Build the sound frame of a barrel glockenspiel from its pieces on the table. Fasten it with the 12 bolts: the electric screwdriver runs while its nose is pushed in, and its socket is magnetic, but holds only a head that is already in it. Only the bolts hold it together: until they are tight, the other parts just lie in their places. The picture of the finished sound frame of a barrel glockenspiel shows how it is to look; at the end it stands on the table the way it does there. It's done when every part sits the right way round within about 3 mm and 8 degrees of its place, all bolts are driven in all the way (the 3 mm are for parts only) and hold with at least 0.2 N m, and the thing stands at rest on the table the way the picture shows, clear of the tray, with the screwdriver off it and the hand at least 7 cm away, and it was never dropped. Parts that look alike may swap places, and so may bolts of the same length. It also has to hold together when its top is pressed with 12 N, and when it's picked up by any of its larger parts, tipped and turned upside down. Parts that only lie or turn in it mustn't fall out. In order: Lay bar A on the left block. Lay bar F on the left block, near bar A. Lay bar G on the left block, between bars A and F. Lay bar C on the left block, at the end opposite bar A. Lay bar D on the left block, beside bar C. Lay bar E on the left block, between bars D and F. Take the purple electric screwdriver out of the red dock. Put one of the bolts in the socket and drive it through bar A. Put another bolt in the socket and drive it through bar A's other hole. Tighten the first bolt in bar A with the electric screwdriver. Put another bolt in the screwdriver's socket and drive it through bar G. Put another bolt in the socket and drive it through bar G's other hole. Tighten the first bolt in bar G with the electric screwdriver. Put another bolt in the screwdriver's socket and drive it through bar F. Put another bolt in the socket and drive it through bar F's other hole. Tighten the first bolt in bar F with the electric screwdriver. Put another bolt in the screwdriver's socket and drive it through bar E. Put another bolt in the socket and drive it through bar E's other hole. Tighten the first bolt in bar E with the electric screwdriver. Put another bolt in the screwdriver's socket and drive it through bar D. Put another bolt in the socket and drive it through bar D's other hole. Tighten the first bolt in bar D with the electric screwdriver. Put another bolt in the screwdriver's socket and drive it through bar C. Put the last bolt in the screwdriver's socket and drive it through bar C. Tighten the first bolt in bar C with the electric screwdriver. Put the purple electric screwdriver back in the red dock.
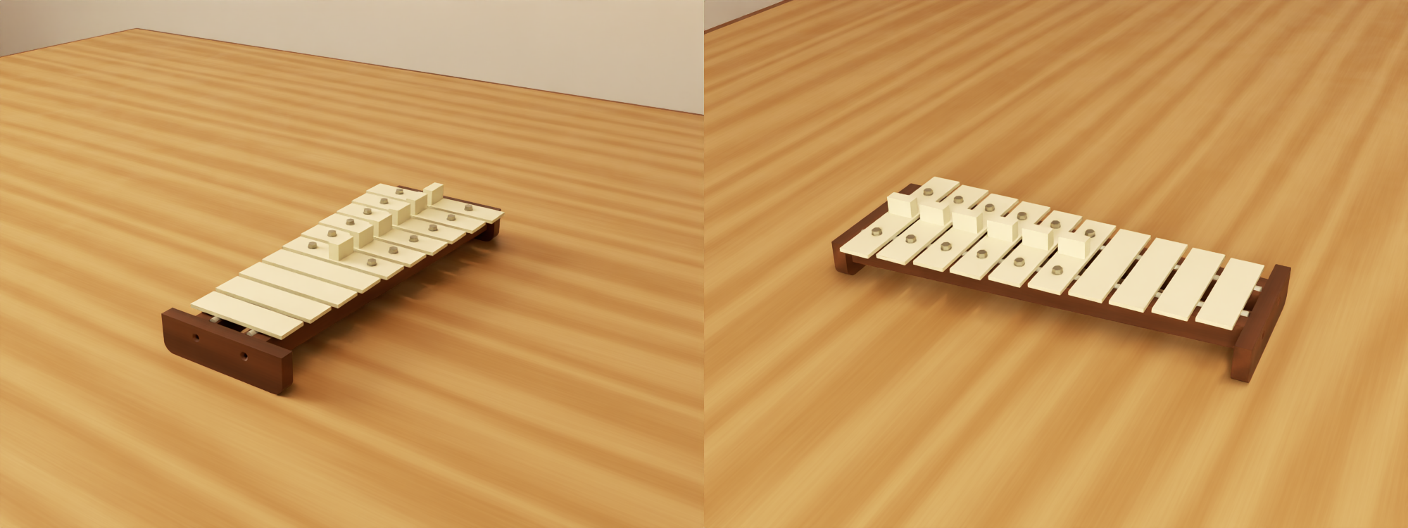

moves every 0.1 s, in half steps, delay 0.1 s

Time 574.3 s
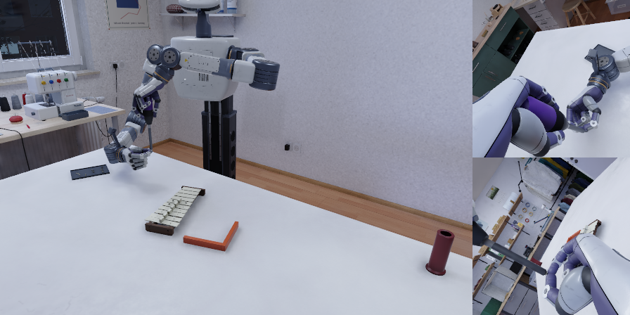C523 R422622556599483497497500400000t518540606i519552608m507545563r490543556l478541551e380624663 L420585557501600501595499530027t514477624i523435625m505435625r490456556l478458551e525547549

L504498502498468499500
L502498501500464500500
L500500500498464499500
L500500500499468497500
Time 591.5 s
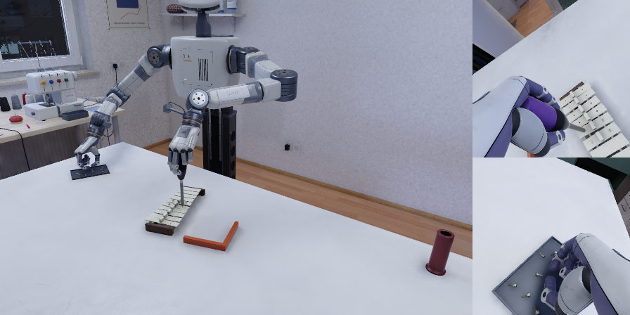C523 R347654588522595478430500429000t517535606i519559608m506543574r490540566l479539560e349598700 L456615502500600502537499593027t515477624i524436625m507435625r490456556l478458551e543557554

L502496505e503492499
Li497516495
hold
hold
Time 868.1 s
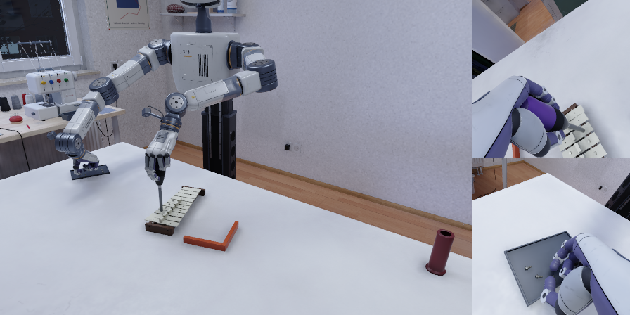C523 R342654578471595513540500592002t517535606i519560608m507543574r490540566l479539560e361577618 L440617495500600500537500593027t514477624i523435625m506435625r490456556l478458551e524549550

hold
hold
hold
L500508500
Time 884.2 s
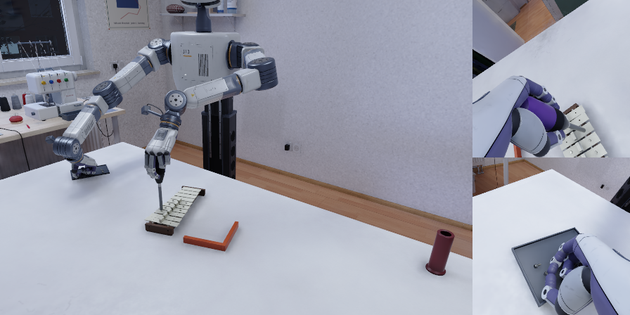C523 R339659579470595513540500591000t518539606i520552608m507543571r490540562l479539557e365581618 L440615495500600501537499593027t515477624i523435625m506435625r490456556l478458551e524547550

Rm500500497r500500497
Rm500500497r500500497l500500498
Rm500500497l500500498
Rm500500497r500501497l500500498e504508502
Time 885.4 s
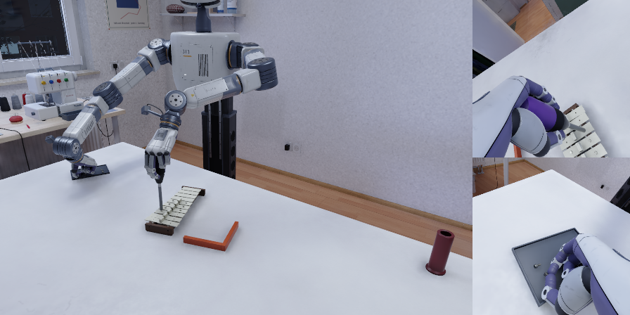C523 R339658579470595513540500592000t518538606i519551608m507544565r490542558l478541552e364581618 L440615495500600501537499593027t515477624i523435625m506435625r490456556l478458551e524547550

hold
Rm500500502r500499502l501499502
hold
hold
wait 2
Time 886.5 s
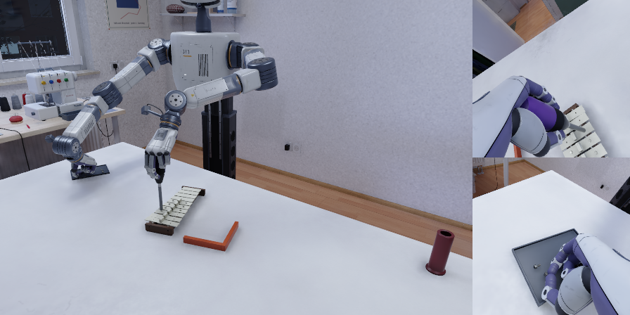C523 R339658578470595513540500591000t518538606i519551608m507544565r490542558l478541553e364581618 L440615495500600501537499593027t515477624i523435625m506435625r490456556l478458551e524547550

Rm500501498r500501498
hold
Lt502465486
hold
hold
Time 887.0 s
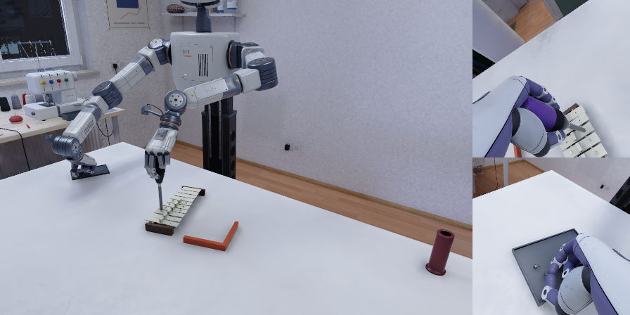C523 R339658578470595513540500591000t518538606i519551608m507545563r490543556l478542551e364581618 L440615495500600501537499593027t514477624i523435625m506435625r490456556l478458551e524547550

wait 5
Li498516494
hold
hold
Lt503465487
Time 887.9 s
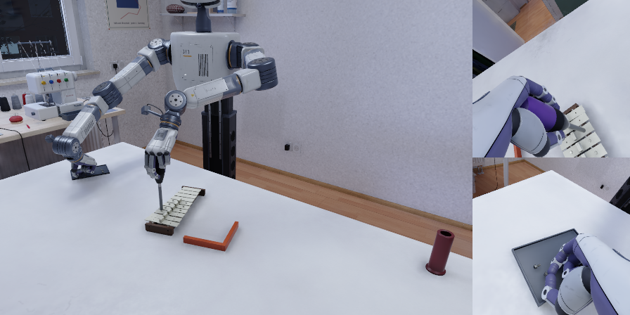C523 R339658578470595513540500591000t518538606i519551608m507545563r490543556l478542551e364581618 L440615495500600501537499593027t514477624i524435625m506435625r490456556l478458551e524547550

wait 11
Rt500506497
hold
R501492503t501510495i502491494m500500501 L500496500
R504476506t502516491i503486490r500500501 L499490502
R513460510t503519488i504483487 L500484504500502500500
R530446517r500500499e447482542 L499482508500504500500
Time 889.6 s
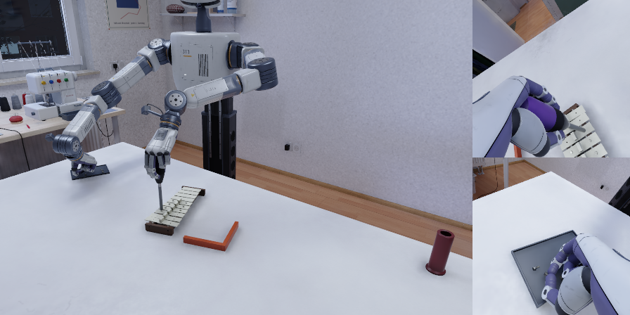C523 R340654579470595513540500592000t518539606i519551608m507545564r490543557l478542551e359581623 L440614495500600501537499593027t514477624i524435625m506435625r490456556l478458551e524546550

R549440528i504482486m500500499e441474544 L499482513500508500500
R568440534e447468540 L497480516500510500500
R583444534e462466527 L495478515500510500500
R592452525e477464507 L495478517500512500500
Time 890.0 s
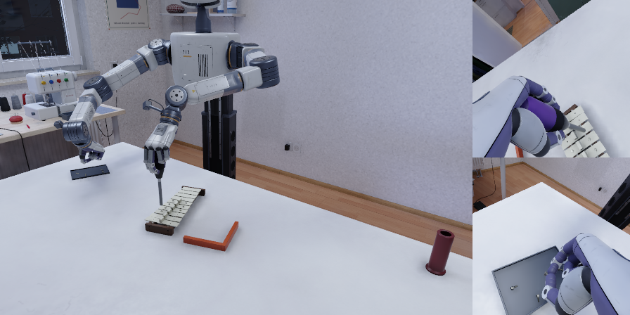C523 R352642585470595512540501592000t518539606i519551608m507545563r490543556l478542551e348574631 L439610498500600501542499591027t514477624i524435625m506435625r490456556l478458551e526545550

R589462515502506501500e492464488 L495480517500512500500
R573474503505516504500e507474475 L493482521500510500500
R557484494508526508500e514480467 L491482520500510500500
R543490492510532511500e518478464 L492482523502512501500
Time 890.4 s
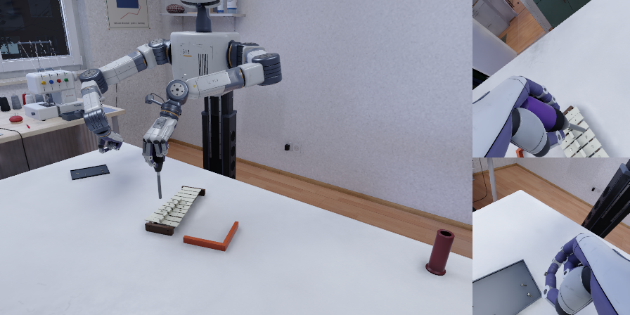C523 R369635588468593516546501589000t518539606i519551608m507545563r490543556l478542551e348568627 L438607502500600501550499587027t514477624i524435625m506435625r490456556l478458551e528543550

R534490491510534513500e518474464 L492480523502512501500
R531490489510534513500e520472465 L494478524500512500500
R531494489511534514500e522474466 L494480524500512500500
R529494489512534512500e523476467 L493480525500512500500t504465486
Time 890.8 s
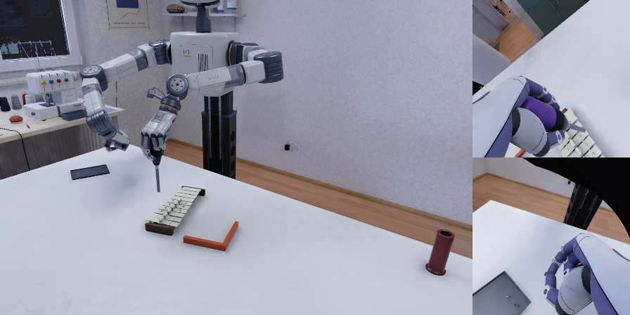C523 R376632587465588531567500574000t518539606i519551608m507545563r490543556l478542551e353562619 L436603507500600501557499582027t514477624i524435625m506435625r490456556l478458551e529541550

R527494488513534510500 L491482526500510500500
R525494487513534510500 L489482526500510500500
R525496489513532510500 L491482526500512500500
R521496487514532508500 L491480526500512500500
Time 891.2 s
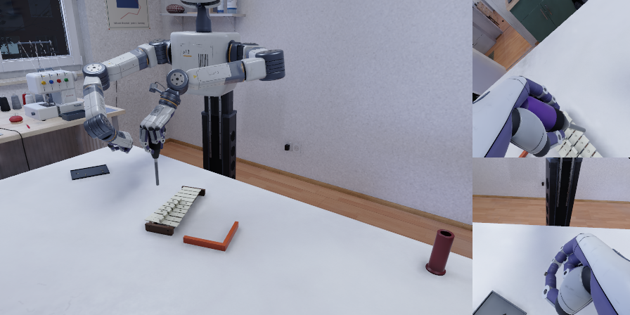C523 R382631585468581549583500555000t518539606i519551608m507545563r490543556l478542551e358563615 L434600512500600501564499577027t514477624i524435625m506435625r490456556l478458551e530539550

R522496485515534506500e520508485 L492480527500510500500
R522494485515534506500 L492480527500510500500
R522494485515532506500 L492480527500512500500
R522496485515532505500 L492480527500512500500
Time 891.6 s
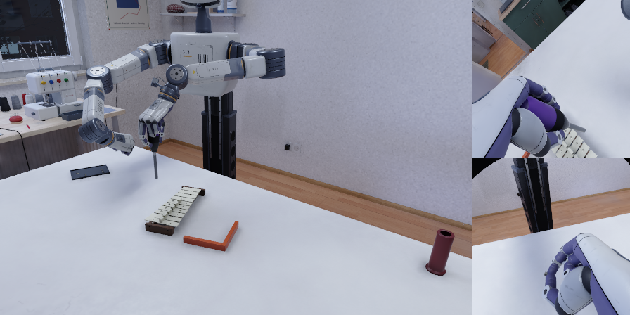C523 R387629582478573564594500533000t518539606i519551608m507545563r490543556l478542551e362565612 L432596518501600501570499571027t514477624i524435625m506435625r490456556l478458551e531538550

R520498485516534503500 L492482527500512500500
R517498486516534503500 L492484527500510500500
R516500488517532501500 L492484529500510500500e500486500
R515498485517532501500 L492484529501512498500
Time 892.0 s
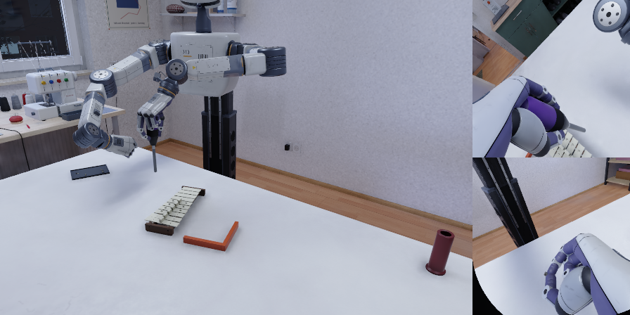C523 R392629579494564576600500508000t518539606i519551608m507545563r490543556l478542551e366569611 L431592524501600500576499565027t515477624i524435625m506435625r490456556l478458551e531536550

R515496485517534501500 L492484529500512500500m500514494
R515498485516534498500e502522505 L492486529502512501500
R515498485517532496500 L492482527502512501500
R514500484517532496500 L492482527500510500500
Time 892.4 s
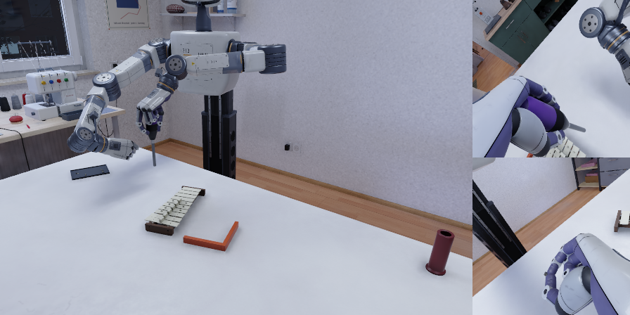C523 R396628576514554583599500483000t518539606i519551608m507545563r490543556l478542551e368573611 L429590530501600501581499558027t515477624i524435625m506435625r490456556l478458551e531535551

R514498484515534496500 L492482527500510500500
R515498485516534494500 L492482529500512500500
R515496485516532494500 L491484526500512500500
R515496485517534492500 L491486526500512500500
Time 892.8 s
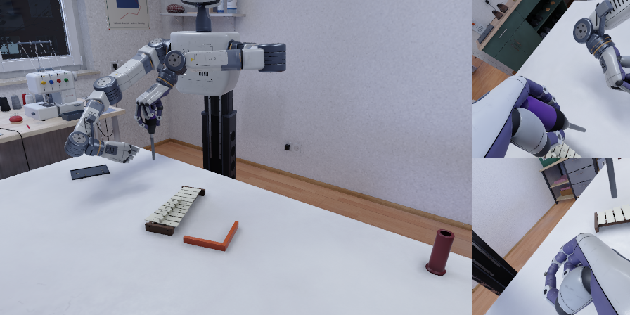C523 R400627572536542583592500460000t518539606i519551608m507545563r490543556l478542551e367576614 L427586536501600500586499551027t515477624i524435625m506435625r490456556l478458551e531533551

R515498485515534491500 L493486525500510500500e496486500
R515500487513534490500e475530537 L492484527500510500500
R514498489513534490500e475540546 L492484527500512500500
R512498488514534489500e478544549 L492486527501512498500
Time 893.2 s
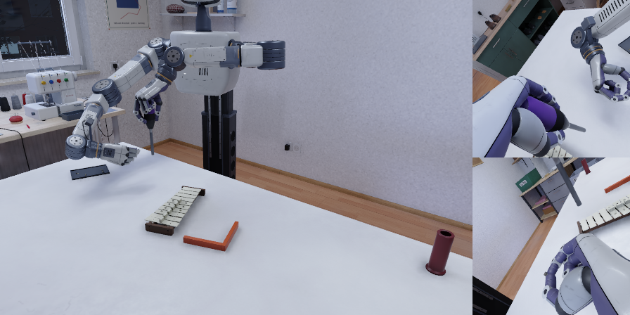C523 R405626569558531575579500439000t518539606i519551608m507545563r490543556l478542551e362582621 L425584541501600500590499544027t515477624i524435625m506435625r490456556l478458551e530532551

R513496486512534488500e485542550 L491484525500512500500
R515500487510534487500 L491488525500512500500i497517494
R517498486511534485500e490540552 L492486523500512500500
R519498487511534485500 L494488524500510500500
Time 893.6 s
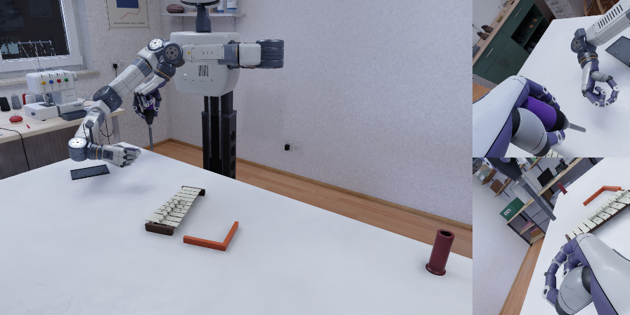C523 R408625565578518560561500421000t518539606i519551608m507545563r490543556l478542551e359591631 L423581546501600500593499536027t515477624i524435625m506435625r490456556l478458551e528531550

R518498488509534484500e500546559 L495488522500510500500
R516496489506534485500 L493488521500512500500
R517498492506534485500e508542560 L493490521500512500500
R517498490507534484500 L493490521500510500500
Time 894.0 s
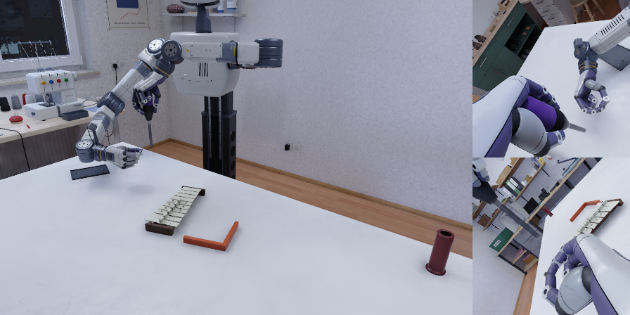C523 R413624562592506540540500408000t518539606i519551608m507545563r490543556l478542551e360599643 L422579551501600500596499528027t515477624i524435625m506435625r490456556l478458551e527530550

R519500491505534483500e520544559 L494492519500510500500
R519498491504534482500 L494494515500512500500
R520498494503534484500e532542556 L494494513500512500500
R518498495502530486500e539540550 L498494510500510500500i497516494
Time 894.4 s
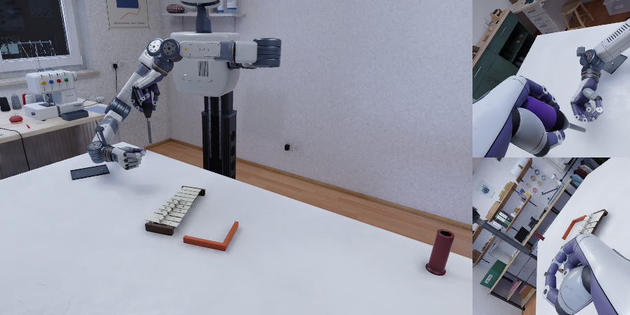C523 R417623559598493516516500401000t518539606i519551608m507545563r490543556l478542551e365608655 L420578554501600500598499520027t515477624i524435625m506435625r490456556l478458551e526530550

R517498496501524487500 L499496508500508500500
R515498496500518489500 L500498504500506500500
R512498497499514493500 L498498504500504500500
R514498497500508496500 Lt504465487
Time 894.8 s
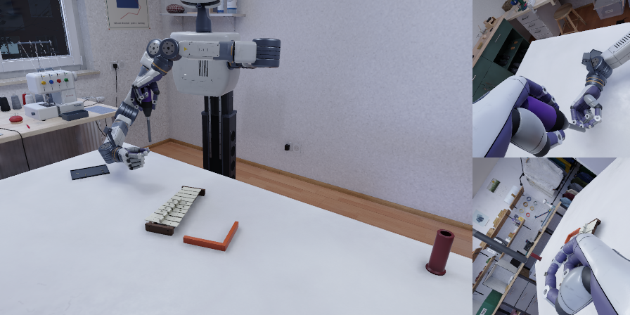C523 R420622557599484499499500400000t518539606i519551608m507545563r490543556l478542551e371614661 L420578556501600499599499514027t515477624i523435625m506435625r490456556l478458551e526530550

R514498497 L500498504500502500500
R509498500
R506498501
hold
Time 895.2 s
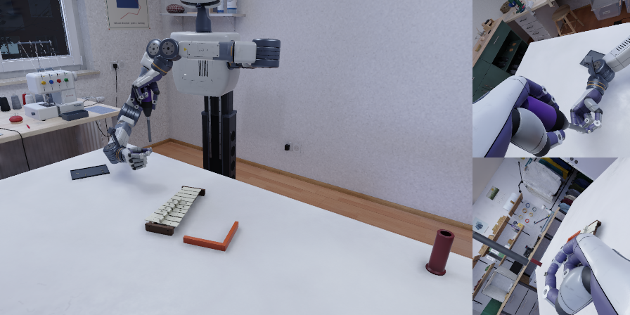C523 R422622556598483497497500400000t518539606i519551608m507545563r490543556l478542551e372614662 L420578556501600499599499513027t515477624i523435625m506435625r490456556l478458551e526530550

hold
hold
hold
Lt503465487
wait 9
Lt502465487i498516495
hold
hold
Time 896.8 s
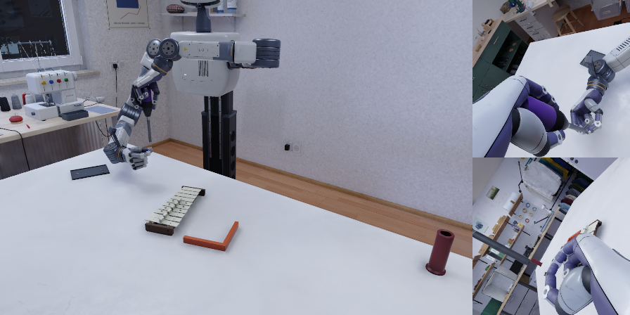C523 R422622556599483497497500400000t518539606i519551608m507545563r490543556l478542551e372614662 L420578556501600499599499513027t514477624i523435625m506435625r490456556l478458551e526530550

hold
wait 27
L502504501
L503512503e502500501
L503518503
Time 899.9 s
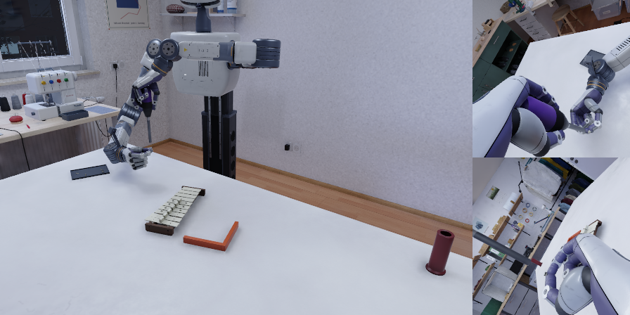C523 R423622556598483497497500400000t518539606i519551608m507545563r490543556l478542551e372615662 L420579557501600499599499513027t514477624i523435625m506435625r490456556l478458551e526531550

L503520503
L503520503
L503518503
Rt502519487 L501510503
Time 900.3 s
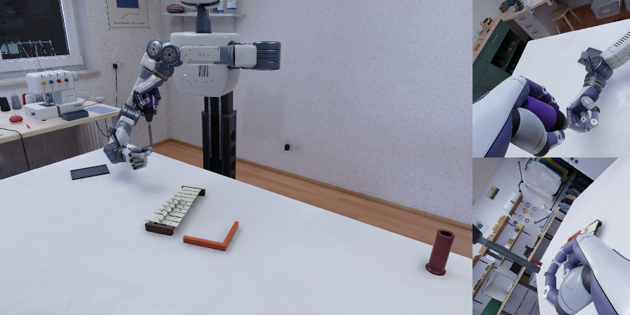C523 R422622556599483497497500400000t518539606i519551608m507545563r490543556l478542551e372615662 L421584557501600499599499513027t514477624i523435625m506435625r490456556l478458551e526533550

L499504502
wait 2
L500498500
Lt502465487
hold
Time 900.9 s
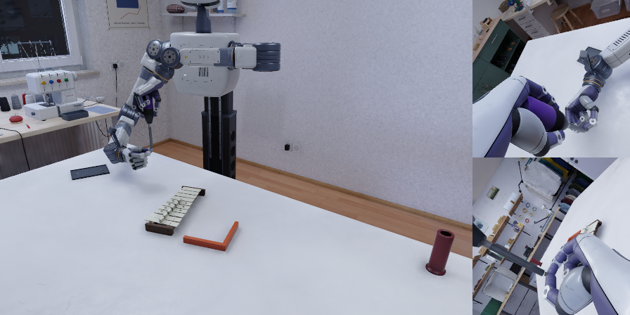C523 R422622556599483497497500400000t518539606i519551608m507545563r490543556l478542551e372615662 L421585557501600499599499513027t514477624i523435625m506435625r490456556l478458551e526533550

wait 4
Li499516495
hold
hold
hold
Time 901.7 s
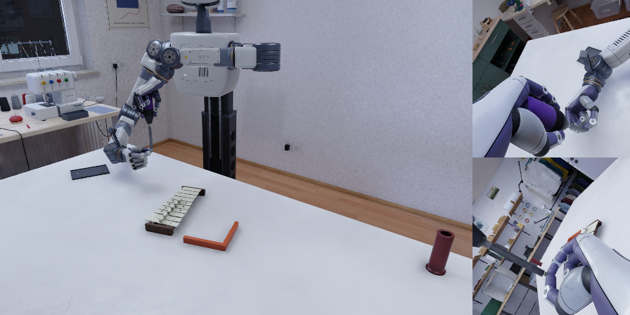C523 R422622556599483497497500400000t518539606i519551608m507545563r490543556l478542551e372615662 L421585557501600499599499513027t514477624i524435625m506435625r490456556l478458551e526533550

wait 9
L499500502t503465486
Li497516494
Lt503465487
hold
L500500500
hold
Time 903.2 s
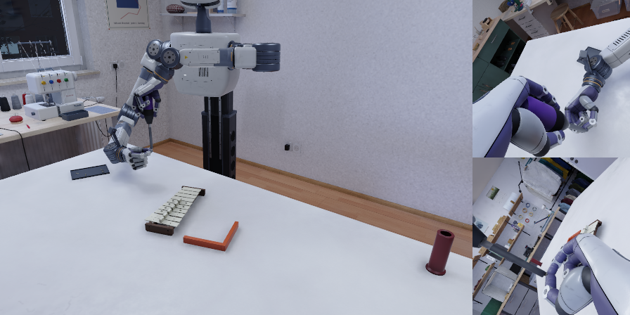C523 R422622556599483497497500400000t518539606i519551608m507545563r490543556l478542551e372615662 L421585557501600499599499513027t514477624i524436625m506435625r490456556l478458551e526534550

L500500500
L500500500
hold
L500498500
Lt504465486
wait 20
L501500498
L503500497
